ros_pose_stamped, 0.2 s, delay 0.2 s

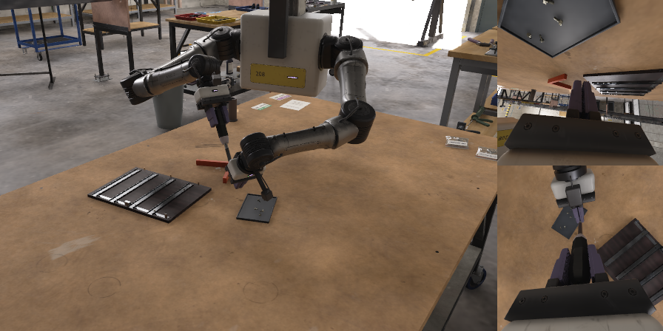R 486 -54 240, 38 45 -81, 77 -64 0, 27. L 563 37 93, -39 -46 -80, 76 -65 0, 2. Base. Camera 1660 472 705, -85 -31 -43, -35 94 2
right_pose: {position: {x: 0.4862, y: -0.0544, z: 0.2395}, orientation: {x: -0.862, y: -0.403, z: -0.279, w: 0.130}}
right_gripper: {position: 0.0270}
left_pose: {position: {x: 0.5629, y: 0.0367, z: 0.0926}, orientation: {x: 0.860, y: 0.400, z: -0.288, w: 0.133}}
left_gripper: {position: 0.0019}
base: {forward: 0.0000, left: 0.0000, turn_left: 0.000}

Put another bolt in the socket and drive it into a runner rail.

right_pose: {position: {x: 0.4863, y: -0.0545, z: 0.2402}, orientation: {x: -0.862, y: -0.402, z: -0.280, w: 0.131}}
right_gripper: {position: 0.0000}
left_pose: {position: {x: 0.5589, y: 0.0313, z: 0.1016}, orientation: {x: 0.860, y: 0.399, z: -0.288, w: 0.133}}
left_gripper: {position: 0.0000}
base: {forward: -0.0001, left: -0.0002, turn_left: 0.000}
